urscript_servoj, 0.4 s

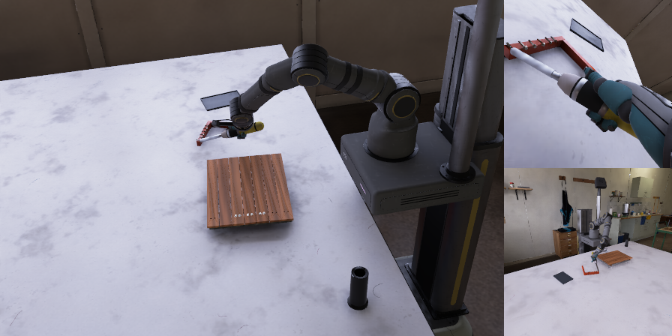R joints -3 56 -36 94 -12 31 103, 450 -292 786, 11 -1 -99, -33 -94 -2, 0, tips 57 80 65, 18 26 64, 4 24 53. Torso joints 531. Base. Camera 614 1220 1802, -10 -80 -59, -98 17 -6
servoj([-0.0534, 0.9791, -0.6356, 1.6401, -0.2125, 0.5490, 1.8029])
rq_move(255)
set_thumb([0.057, 0.080, 0.065])
set_index([0.018, 0.026, 0.064])
set_middle([0.004, 0.024, 0.053])
set_torso([0.531])
set_base([0.000, 0.000, 0.0000])

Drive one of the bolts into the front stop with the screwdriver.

servoj([-0.1429, 1.0566, -0.7080, 1.7559, -0.1823, 0.2794, 1.9753])
set_thumb([0.054, 0.080, 0.067])
set_index([0.018, 0.025, 0.058])
set_middle([0.004, 0.027, 0.049])
set_base([0.000, 0.000, -0.0001])
